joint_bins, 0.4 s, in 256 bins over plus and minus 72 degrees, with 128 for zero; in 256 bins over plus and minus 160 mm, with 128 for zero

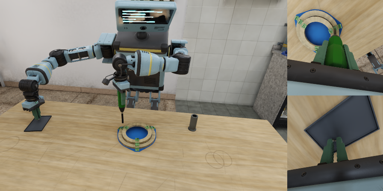R joints 95 73 -79 76 -95 75 -78, 492 -582 31, 2 -2 -100, 99 -15 3, 9. L joints 124 2 -87 77 95 -94 22, 507 -52 203, -1 0 -100, -80 -60 1, 33. Torso joints 385. Base. Camera 1271 146 656, -88 -9 -47, -12 99 2

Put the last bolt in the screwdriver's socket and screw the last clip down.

132 130 123 131 127 123 67 22 128 128 128 128 128 128 128 1 127 128 128 128
